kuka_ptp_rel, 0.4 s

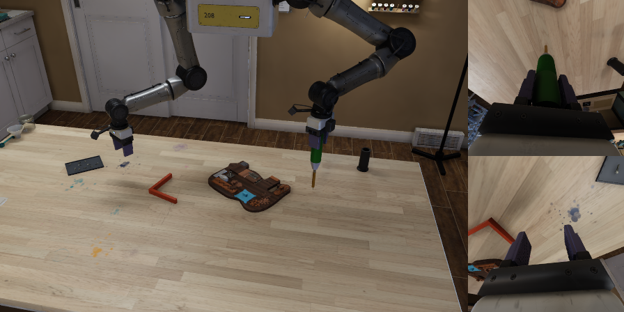R joints -15 -11 46 102 4 -83 169, 178 -415 886, 0 1 -100, -58 -81 -1, 60. L joints -17 63 -29 130 38 -76 -69, 230 340 1037, 0 0 -100, -88 47 0, 37. Torso joints 717. Base. Camera 1523 323 1780, -83 -18 -53, -21 98 0

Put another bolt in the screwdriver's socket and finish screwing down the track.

R: PTP_REL {A1 0.32, A2 0.30, A3 1.04, A4 -0.28, A5 0.46, A6 0.20, A7 0.63}
L: PTP_REL {A1 0.06, A2 -0.06, A3 -0.02, A4 -0.02, A5 0.00, A6 -0.04, A7 -0.02}
L: GRIP(0.0)
